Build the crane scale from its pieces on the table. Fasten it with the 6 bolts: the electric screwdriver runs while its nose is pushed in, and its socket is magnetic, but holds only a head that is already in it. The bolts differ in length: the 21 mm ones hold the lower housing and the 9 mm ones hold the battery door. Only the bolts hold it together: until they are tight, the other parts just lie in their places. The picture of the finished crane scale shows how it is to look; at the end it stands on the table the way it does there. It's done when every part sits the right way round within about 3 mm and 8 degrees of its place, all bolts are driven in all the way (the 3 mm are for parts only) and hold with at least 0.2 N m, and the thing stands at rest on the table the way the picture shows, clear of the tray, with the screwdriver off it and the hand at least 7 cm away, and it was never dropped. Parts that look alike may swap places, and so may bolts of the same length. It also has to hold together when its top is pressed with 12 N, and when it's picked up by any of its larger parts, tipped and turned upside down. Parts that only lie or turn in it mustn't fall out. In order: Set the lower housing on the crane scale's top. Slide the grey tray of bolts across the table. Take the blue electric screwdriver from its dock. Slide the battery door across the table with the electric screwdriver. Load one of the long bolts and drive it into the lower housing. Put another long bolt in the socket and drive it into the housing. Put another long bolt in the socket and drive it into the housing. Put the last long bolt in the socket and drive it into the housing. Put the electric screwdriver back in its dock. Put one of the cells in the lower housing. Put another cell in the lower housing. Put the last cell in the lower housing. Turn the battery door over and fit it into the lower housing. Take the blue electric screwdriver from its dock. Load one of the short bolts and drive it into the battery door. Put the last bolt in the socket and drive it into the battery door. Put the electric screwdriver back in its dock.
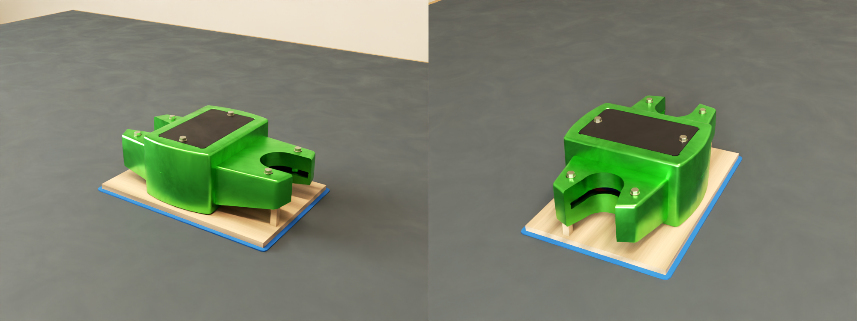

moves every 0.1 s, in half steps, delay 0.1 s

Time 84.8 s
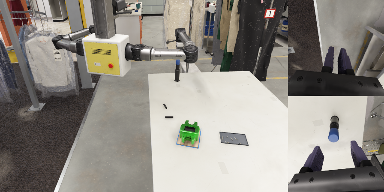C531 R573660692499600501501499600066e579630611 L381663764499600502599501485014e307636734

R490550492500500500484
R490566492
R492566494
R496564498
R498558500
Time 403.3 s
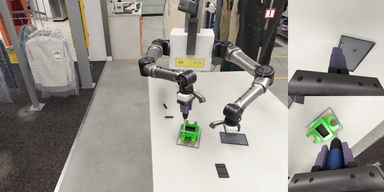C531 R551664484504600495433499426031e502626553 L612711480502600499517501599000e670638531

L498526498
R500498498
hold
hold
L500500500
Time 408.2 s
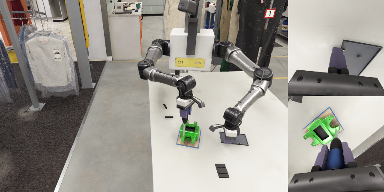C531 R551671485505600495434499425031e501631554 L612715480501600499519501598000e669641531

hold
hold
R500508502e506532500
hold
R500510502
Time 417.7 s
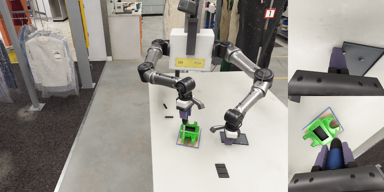C531 R550673485505600495434500425031e502636554 L614719481500600498519502598000e671643532

L524506520
R500512504 L524506520
L524504520
L524506520
L520506518
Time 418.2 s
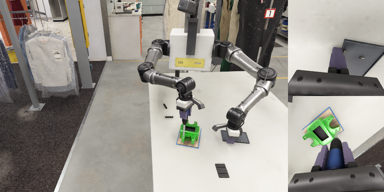C531 R550673485505600495434500425031e502636554 L618719484499600498519502598000e676643534

hold
hold
hold
L508506508
Le512554518
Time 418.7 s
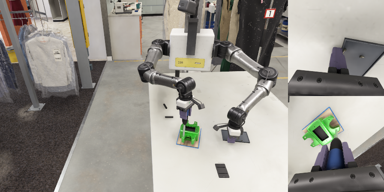C531 R550673485505600495434500425031e502636554 L619719485500600498519502598000e677642535

hold
L506498508
L504484506
R500510502 L516474496
L532470482
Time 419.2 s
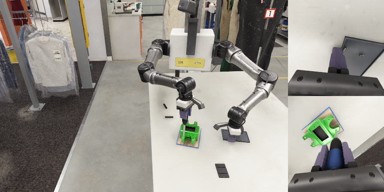C531 R551673485505600495434499425031e502636554 L620717485500600499519501598000e679648537

L544480470
L548488467502500500500
L538504474
L522518484
L508520494
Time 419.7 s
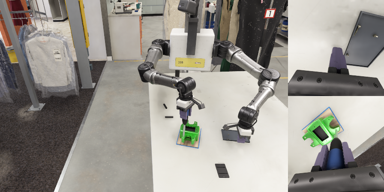C531 R551673485505600495434499425031e502636554 L630714478500600500519500598000e682646538

hold
hold
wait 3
L498500500
L494500496
L494502496
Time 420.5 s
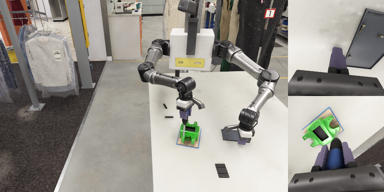C531 R551673485505600495434499425031e502636554 L631716477501600500519500598000e681647538

L496504498
L500508500
L500512500
L500512502
L500512502
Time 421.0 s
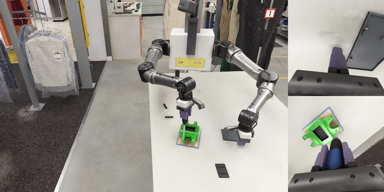C531 R551673485505600495434499425031e502636554 L630717477501600500519500598000e679648537

hold
hold
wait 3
L502502504
L502502510
L504502518
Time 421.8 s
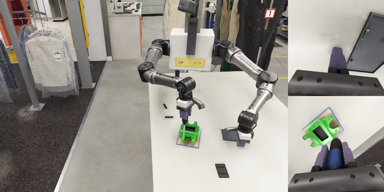C531 R551673485505600495434499425031e502636554 L630719477500600500519500598000e679649537

L504502522
L504502522
L504502520
L504502518
L504502512
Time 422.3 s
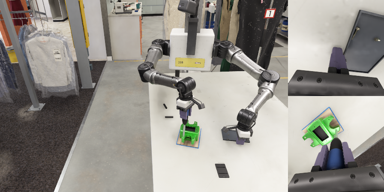C531 R551673485505600495434499425031e502636554 L631719481500600500519500598000e683649539

hold
hold
hold
Le500520506
hold
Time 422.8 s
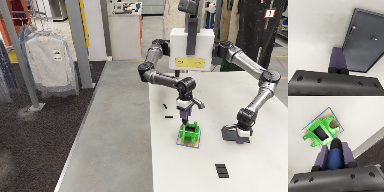C531 R551673485505600495434499425031e502636554 L631719483500600500519500598000e684649540

hold
hold
R500508502 L500498502500500498540
R500498502 L500486502500500498540
R500488502 L498474502500492498540
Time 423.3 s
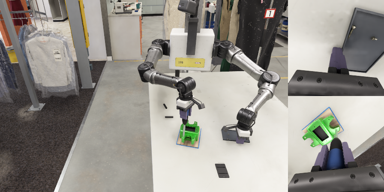C531 R551673485505600495434499425031e502636554 L631719483501600500519500598000e684651541

R498478502 L494466502500468494540
R498460500502504500500 L490466504500446488540
R502444504502512500500 L486468504500436484540
R508438512500524500500 L488468504502434484540
R514438526500544500500 L488470506504432484540
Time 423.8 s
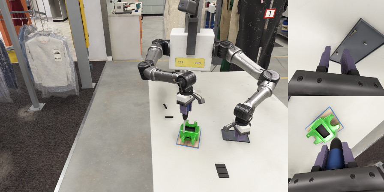C531 R551664486504600495429499429031e502632553 L629710484510600502480500598032e683649539

R518440536500560500500e490472502 L490470508506430484540
R522444540500568502500 L486470508508430486540
R520446536500566500500e492460502 L486470506510432488540
R520454532502562500500e494456504 L486474508512432488500e478502486
R516456526502550500500e496452504 L486468508512432490500
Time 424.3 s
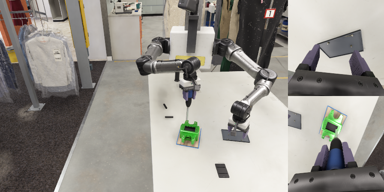C531 R555649495500600493403499477031e500624554 L626702486516597518426500567077e676645536

R508478514502528500500 L484472510514432492500
L486468508512440494500e490492490
Re498498502 L490484504508466496500
R500500500500500500500 L496494500504488498500
hold
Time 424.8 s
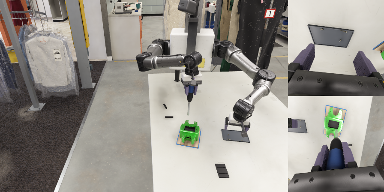C531 R557645498499600494400499494031e500619554 L623696487510594533404501526094e672645533

hold
hold
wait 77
L500500500500500500493
L498506500496518502500
L496512500490542504500
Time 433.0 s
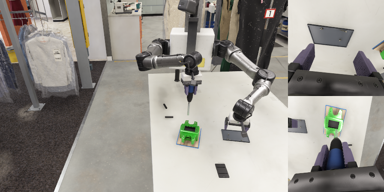C531 R557645498499600494400499494031e499618554 L622696487510594533403501526094e672645533

L492516498486558506504
L492516498488562508500
L492516498488562508493
L492514498490560510500
L492514498490560512500
